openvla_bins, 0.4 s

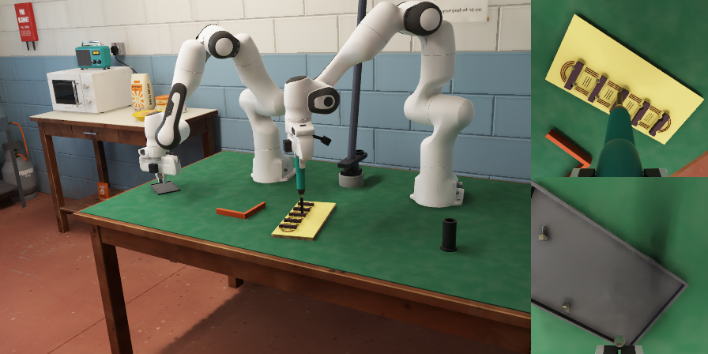R -432 13 2279, 6 95 30, 84 11 -53, 2. L 117 -49 1839, 6 95 31, 20 29 -94, 34. Camera 729, -7 -95 -30

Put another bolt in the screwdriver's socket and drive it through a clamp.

184 125 94 126 152 118 1 128 128 128 128 128 128 3
